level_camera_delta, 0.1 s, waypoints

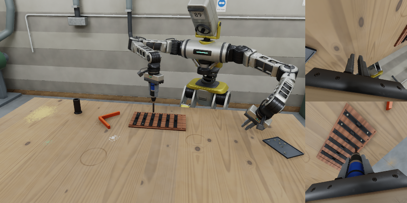R 8 476 1188, 0 100 1, -70 0 71, 32. L 472 570 986, -26 81 53, -74 -52 43, 12. Base. Camera 623, 0 40 91, 100 -1 0

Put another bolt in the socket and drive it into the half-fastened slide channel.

R500500500499500500490 L577508477493466463491 B500500500
